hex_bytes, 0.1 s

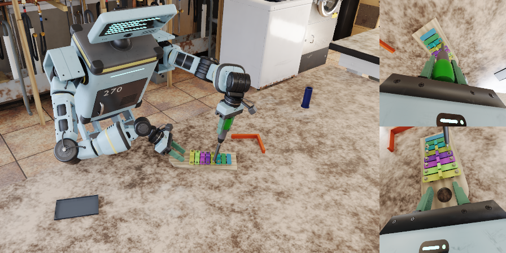R -10 888 1209, 77 63 -4, -5 0 -100, 48. L 152 727 1164, -17 98 3, -72 -10 -69, 38. Base. Camera 915, 1 53 85, 100 -3 0

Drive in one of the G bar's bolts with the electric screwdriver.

80080080080080080091480E7F7815807801814BFC800800800
